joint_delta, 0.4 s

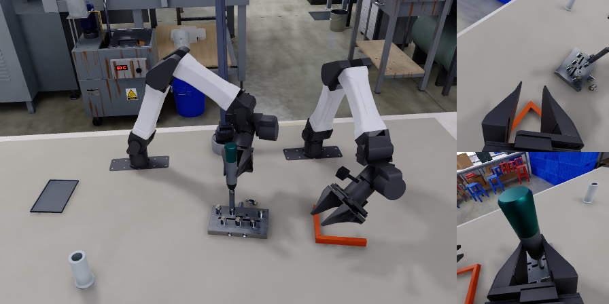R joints 69 23 97 55 156 -95, 359 -11 172, 86 -30 -40, -33 -94 0, 30. L joints -8 20 107 37 42 111, 481 201 110, 29 -72 -64, -93 -37 -1, 40. Camera 1211 -80 847, -81 6 -58, 8 100 -1

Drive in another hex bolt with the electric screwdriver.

R499505498497502500490
